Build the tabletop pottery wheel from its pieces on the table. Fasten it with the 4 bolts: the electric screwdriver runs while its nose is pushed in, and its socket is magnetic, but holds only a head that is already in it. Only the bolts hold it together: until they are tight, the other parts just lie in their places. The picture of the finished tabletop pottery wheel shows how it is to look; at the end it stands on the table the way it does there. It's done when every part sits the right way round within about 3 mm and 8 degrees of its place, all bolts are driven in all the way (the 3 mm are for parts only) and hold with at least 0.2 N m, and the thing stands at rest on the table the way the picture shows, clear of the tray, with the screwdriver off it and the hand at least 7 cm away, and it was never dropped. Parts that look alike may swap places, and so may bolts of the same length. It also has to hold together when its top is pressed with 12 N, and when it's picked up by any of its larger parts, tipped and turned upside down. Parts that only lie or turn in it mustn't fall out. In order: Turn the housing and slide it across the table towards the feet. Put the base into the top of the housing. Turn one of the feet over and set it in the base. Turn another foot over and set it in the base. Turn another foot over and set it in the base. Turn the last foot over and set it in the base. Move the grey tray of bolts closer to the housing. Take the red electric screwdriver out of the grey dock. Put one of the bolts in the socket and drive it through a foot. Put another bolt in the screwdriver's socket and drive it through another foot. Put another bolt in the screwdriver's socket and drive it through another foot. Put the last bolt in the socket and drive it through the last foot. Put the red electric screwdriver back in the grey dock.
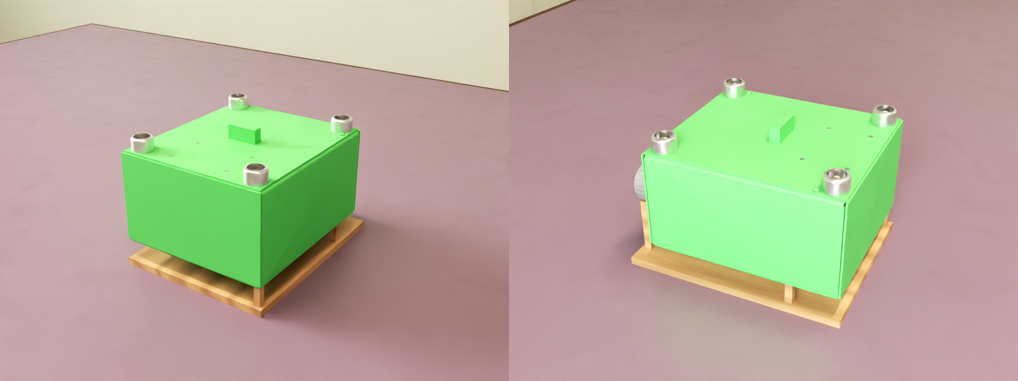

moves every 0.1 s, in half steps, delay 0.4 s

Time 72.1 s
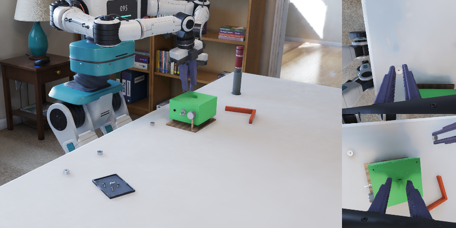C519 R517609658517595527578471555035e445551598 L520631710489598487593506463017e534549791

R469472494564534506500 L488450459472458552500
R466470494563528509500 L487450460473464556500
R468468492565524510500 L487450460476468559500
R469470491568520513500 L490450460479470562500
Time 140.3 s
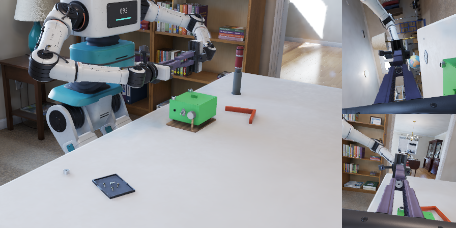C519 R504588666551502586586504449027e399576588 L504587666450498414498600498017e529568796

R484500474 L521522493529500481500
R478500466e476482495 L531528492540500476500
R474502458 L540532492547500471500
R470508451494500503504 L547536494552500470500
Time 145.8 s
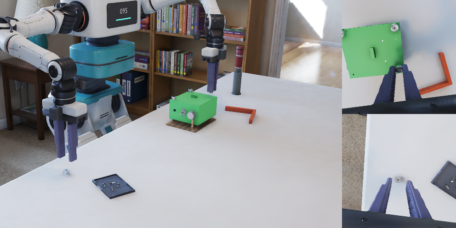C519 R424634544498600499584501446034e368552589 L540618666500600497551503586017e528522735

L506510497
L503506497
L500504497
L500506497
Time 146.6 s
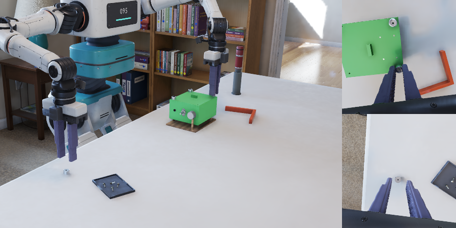C519 R424634544498600499584501446034e368552589 L542620665500600497551503586017e529524734

hold
L499504501
hold
hold
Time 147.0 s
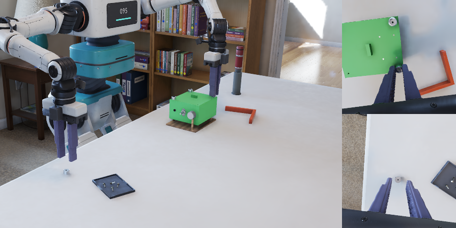C519 R424634544498600499584501446034e368552589 L542621665500600497551503586017e529525733

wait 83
L500504500501500501515
L500504500501500501513
hold
hold
hold
hold
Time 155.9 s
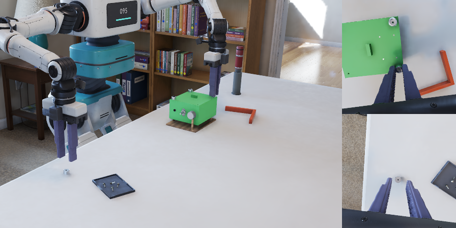C519 R424634544498600499584501446034e368552589 L542621665500600497551503586017e529525733

R499504499 L499496501
R499510499 L499490501
R497520500 L500484500
R497528500499500499500 L501480499
R497532500 L501480499
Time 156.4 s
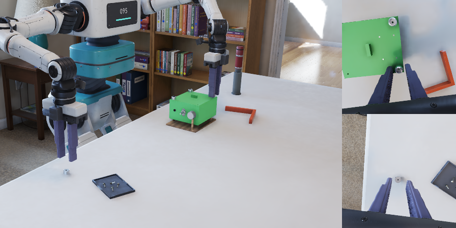C519 R424634544498600499584501446034e368552589 L542622665500600497551503586030e529525733

R497530500 L501484501
R497526500 L501490501
R497518500
R500510500
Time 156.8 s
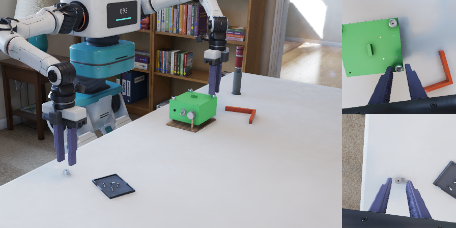C519 R423639544499600498584500446034e368553589 L542618665500600497551503586030e528523734

hold
R500500500
R500500500500500500466
hold
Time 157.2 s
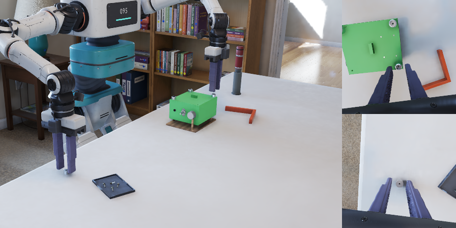C519 R423643544499600498584500446034e369554589 L542616665500600497551503586030e528522734

hold
hold
hold
hold
hold
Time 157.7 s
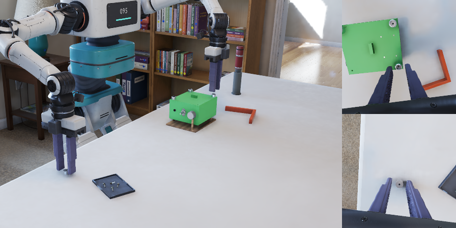C519 R423644544499600498584500446033e369554589 L542616665500600497551503586030e528522734

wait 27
R500498500 L499500501500500500504
R500488500 L496496501496500501500
R500476500 L491492503489500505500
R506462506503500497500 L483488508478500512500
R512450516507500496500 L474484511470500518500
R523448533511500495500 L466478513460500524500
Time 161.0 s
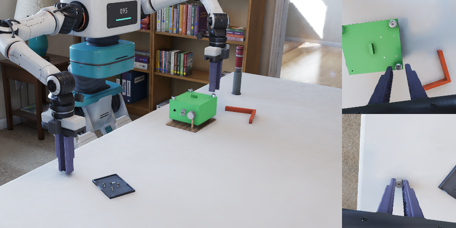C519 R423643544499600498584500446017e369554589 L542616665499600497551503586030e528522734

R536452552517500492500 L461476517453500529500
R548458570523500486500 L458474520450502531500
R556466585529500484500 L457472519450502531500
R559468588530500482500 L459468517450500531500
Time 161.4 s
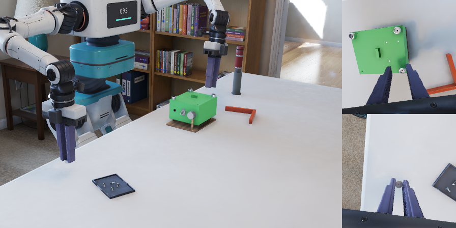C519 R426633548502600503584500446017e367552590 L536612667487596474549529582034e534523754

R557466586530500482500 L460466516451500533500
R557468586530500482500 L461466520450502531500
R560472586530500482500 L461464523450502531500
R557470589532500481500 L461464523448500533500
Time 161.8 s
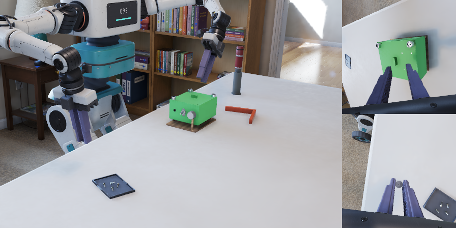C519 R437624565513597522584501446017e367551590 L527605671467573441538568563034e536536782

R553468590532500481500e501494499 L466464522450500531500
R556468588530500482500 L468466516455500529500
R559470585529500481500 L467472506460500524500
R557470586530500482500 L469480494470502518500
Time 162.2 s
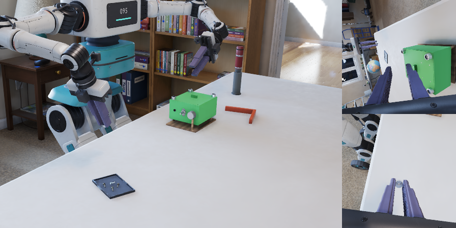C519 R450617584525586543584502447017e368552589 L518596676453536419518593531034e530554800

R556466588530500482500 L469484482481502512500
R556466585529502481500 L472492474491500505500
R555464583529502481500e516508493 L478498471
R556464582530500482500 L484500477
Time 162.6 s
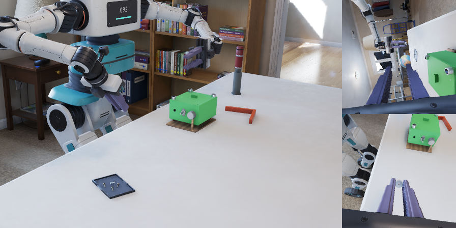C519 R462610604536570561585503447017e370553589 L512589678450502414501600502034e526564804

R556466579530500482500 L490502484
R556468582530500482500 L495500491
R556464582529500481500
R556462582529500481500e540530495
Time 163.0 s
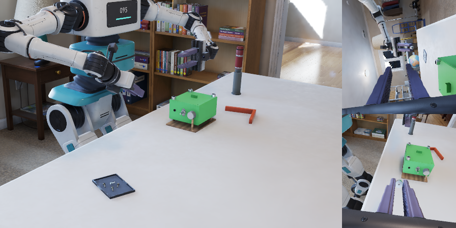C519 R475603622544550575585503448017e374555587 L507588673450498414499600498034e527567801

R556464582529502484500
R550468579526502484500
R543474575523500486500
R539480565517500489500
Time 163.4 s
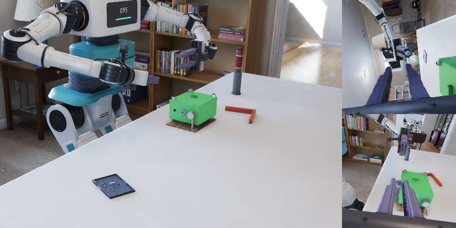C519 R487595641549525584586503449017e382562586 L506588672450498414499600498034e527567800

R537486559512502492500
R530492546e535520502
R522498534 Le503496500
R515500524
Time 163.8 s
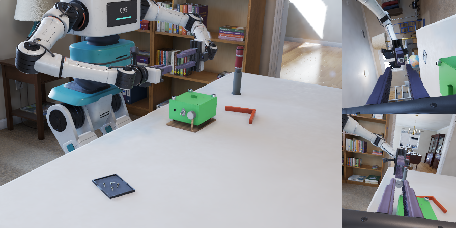C519 R498589657551505586586503449017e392572587 L506588672450498414499600498034e527567800

R508500514
R503502506
hold
hold
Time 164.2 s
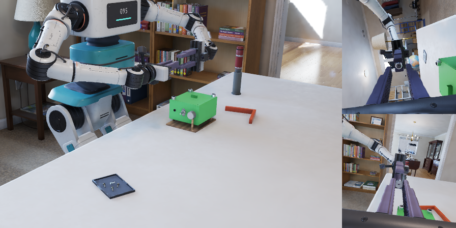C519 R503588665551502586586503449017e399575587 L506588672450498414499600498034e528567800

R500500500
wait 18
L500500500500500500494
L499500496
L497500491
L493500487500500500504
L492500486
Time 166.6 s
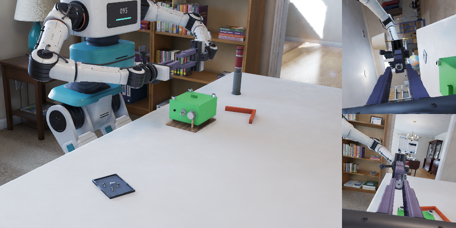C519 R503588666551502586586503449017e399575587 L506588672450498414499600498034e528567800

L490500484
L493500487
L495500491
L496500496
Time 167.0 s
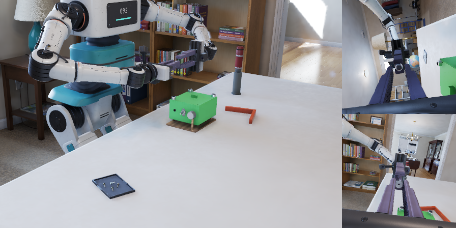C519 R503588666551502586586503449017e399575587 L505588669450498414499600498028e528568798

hold
hold
L500500500499500501472
hold
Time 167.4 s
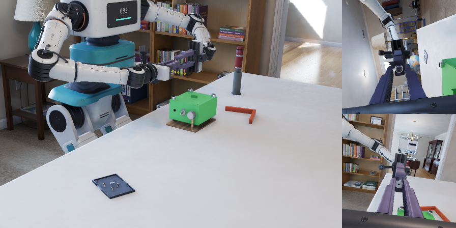C519 R503588666551502586586503449017e399575587 L504588667450498414499600498028e529568796

hold
hold
hold
hold
hold
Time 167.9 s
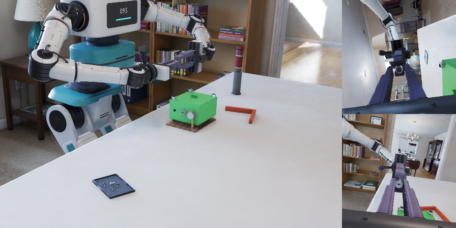C519 R503588666551502586586503449017e399575587 L504588667450497414498600498028e529569796

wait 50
R500500500500500500514
R500500500500500500513
hold
hold
hold
R497500497 L502504496506500497500
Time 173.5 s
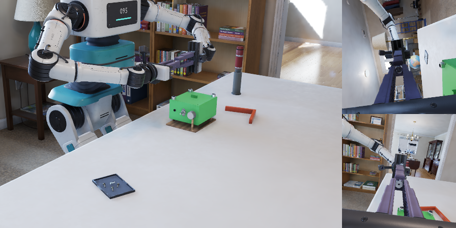C519 R503588666551502586586503449017e399575587 L504588667450497414498600498017e529569796

R496500493 L505506487513500493500
R491500481 L508514479520502486500
R484500471 L513522473532502481500
R478500463 L521528467543500476500
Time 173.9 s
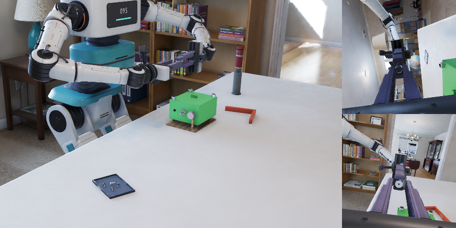C519 R503588666551502586586503449030e399575587 L504588667450499414499600499017e529568796

R474500458500498503540 L524532461549498470500e532382426
R474508450500500511540e472474494 L522536460550498469500
R473520440498502521540 L524536461552500467500e504360386
R474528426496502534540 L526536464555498467500
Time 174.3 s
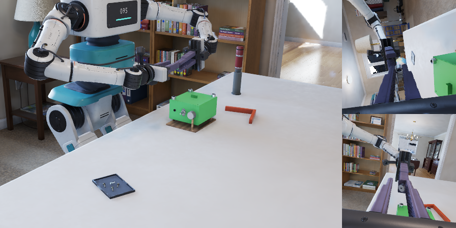C519 R500588660552502586586503448030e395574587 L506593661450525417512597522017e535556788

R472530413495504544538 L529528467553498466500
R471536409493508551500 L529532467552500467500
R473536407493510554500 L530532468552500467500
R473536405492512555500 L529530470552500467500e440478364
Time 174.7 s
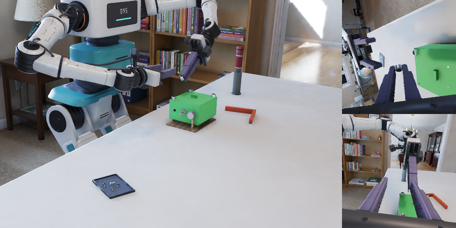C519 R495591649551509585584513448065e389569586 L511601652459561432531580552017e537535771

R471536403492516555500 L528526468550500469500e448518376
R473536405490520554500 L523528472543498473500e453542390
R468538406489522552500 L518528478534498478500e457550411
R467538407487524551500 L510522485524500485500
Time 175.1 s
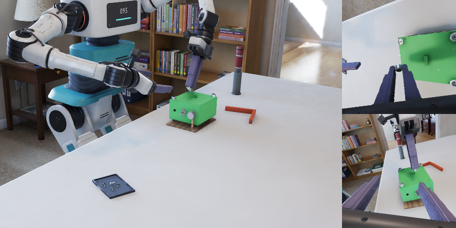C519 R488599626548536580567544440093e384559585 L518609645481593468548537580016e524513733

R467538404489526549500 L503516492514502492500e481532463
R470536404488528548500 L502512496
R473534405486532546500 L500506497501500499500
R473534405483534543500
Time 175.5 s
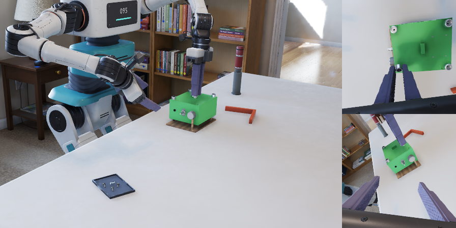C519 R482607605541560569534560428093e384555584 L523615640498600495551506586016e514523712

R470534404482536542500
R470534402482538539500
R473536402481538538500
R473536402478540535500
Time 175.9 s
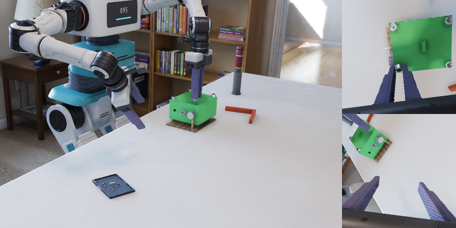C519 R476615583531579554494558419093e388553584 L523617640500600498551502586016e513526710

R474530403478542532500e531488498
R473530402475542529500
R471532397474542528500
R471532406475540523500
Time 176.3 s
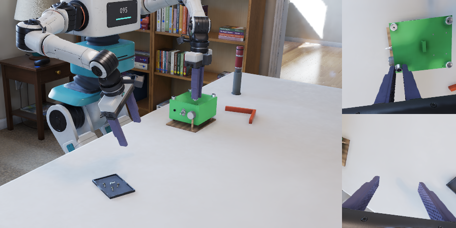C519 R469623561519592534454539420093e394552583 L523617640500600498551502586016e513526710

R475526419477534519500
R482518440480526514500
R488514462486518508500
R495510480493508504500
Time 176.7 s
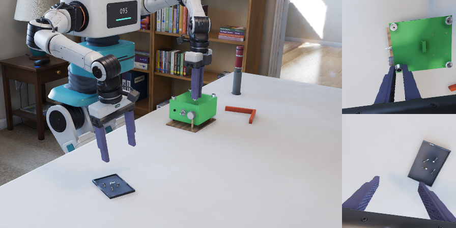C519 R463630539506599513425513436093e403552583 L523617640500600498551502586016e513526710

R499504493
hold
hold
hold
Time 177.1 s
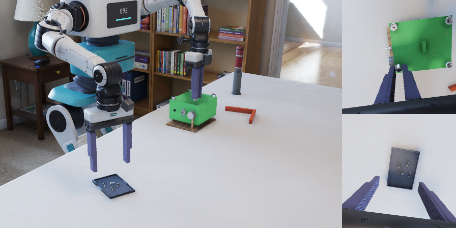C519 R460633530500600503415501447093e408553583 L523617640500600498551502586016e513526710

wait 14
L500502500
hold
L503504497e508512503
L504506496
L509508497
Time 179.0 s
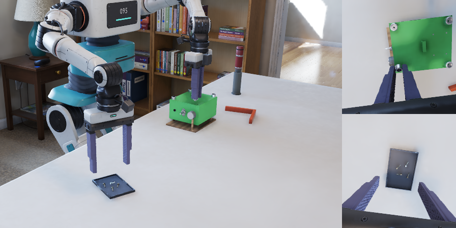C519 R460633529500600502416501446093e408553583 L523617640500600498551502586016e513526710

L509510497e507518502
L507508496
L506508497e506516503
L501508499
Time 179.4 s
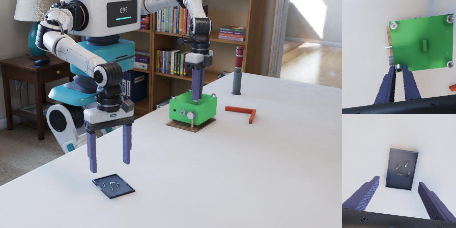C519 R460633529500600502416501446093e408552583 L524618639500600498551502586016e514528710

L500506500
L500506500
L500508500
L500510500
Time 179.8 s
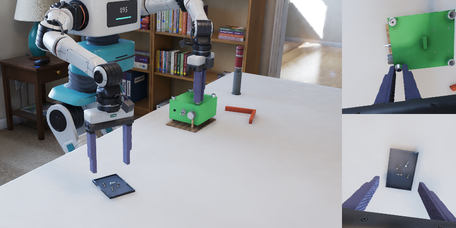C519 R460633530500600502416501446093e408552583 L525620638500600498551502586016e515532710

L500512500
hold
hold
L501514499500500500500
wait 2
L500512500
hold
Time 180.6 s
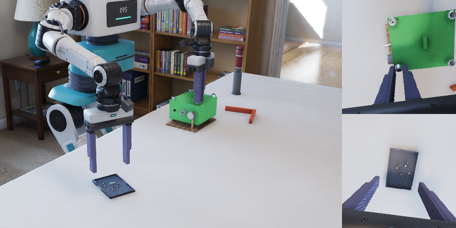C519 R460633530500600502416501446093e408552583 L525620638500600497551502586017e515532710

hold
hold
hold
hold
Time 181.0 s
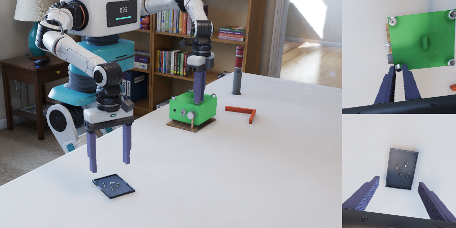C519 R460633530500600502416501446093e408552583 L525620638500600497551503586017e515532710

hold
hold
hold
hold
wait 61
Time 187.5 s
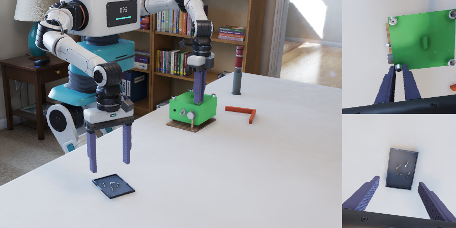C519 R460633530500600502416501446093e408552583 L525620638500600497551503586017e515532710

hold
hold
hold
hold
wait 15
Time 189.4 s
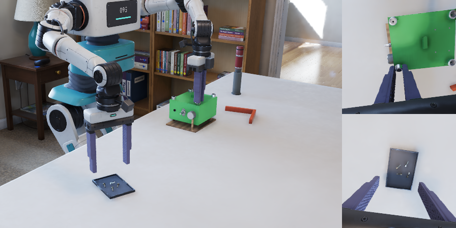C519 R460633530500600502416501446093e408552583 L525620638500600497551503586017e515532710

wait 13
L499514501
hold
L499512501
L499512501
L499510501
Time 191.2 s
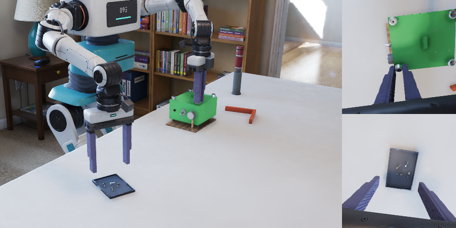C519 R460633530500600502416501446093e408552583 L525620638500600497551503586017e515532710

L500508500
L499506501
hold
L496504501
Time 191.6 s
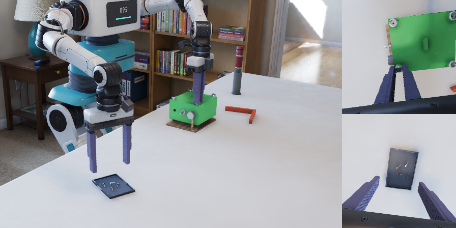C519 R460633530500600502416501446093e408552583 L524621639500600498551502586017e516532710

L494506503
L496506504
hold
hold
